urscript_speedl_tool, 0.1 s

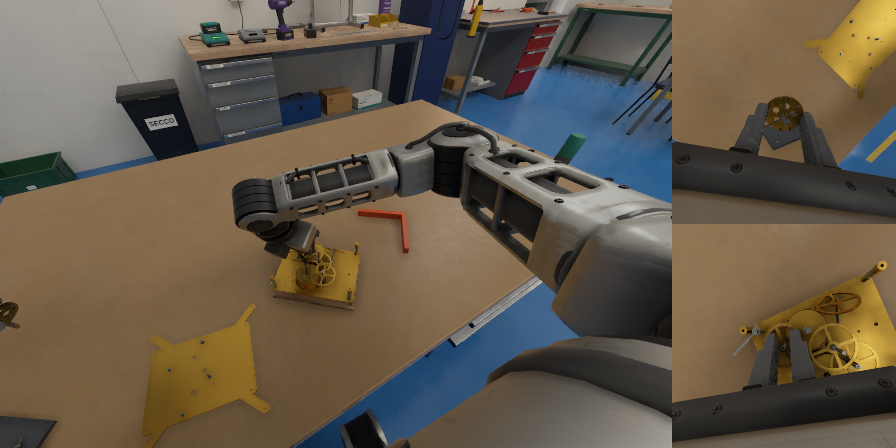R -77 417 350, 16 90 40, 92 1 -38, 14. L -429 295 139, 5 100 7, 72 1 -69, 37. Base. Head -25 45. Camera 492, 0 71 71, 100 0 0

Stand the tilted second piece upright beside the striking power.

speedl(in_tool([-0.004, 0.005, -0.012, 0.00, 0.00, 0.00]), a=5) # right
rq_move(222) # right
speedl(in_tool([0.000, 0.000, 0.000, 0.00, 0.00, 0.00]), a=5) # left
rq_move(191) # left
set_base([0.000, 0.000, 0.00])
set_head([0.00, 0.00])
